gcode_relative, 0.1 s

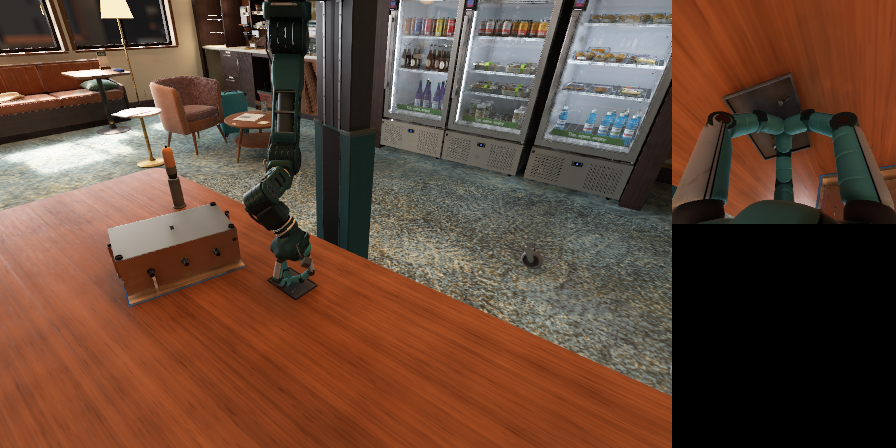R 300 359 14, 8 -1 -100, 82 -57 7, 0, tips 0 -8 136, 7 4 136, -8 5 136. Base. Camera 618 1034 616, -49 -71 -50, -83 56 1

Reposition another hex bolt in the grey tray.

G91 G1 X0.9 Y-3.2 Z0.5 A-0.5 B-0.1 C-3.8 S0.5
M100 (middle) -0.9 -0.1 0.1
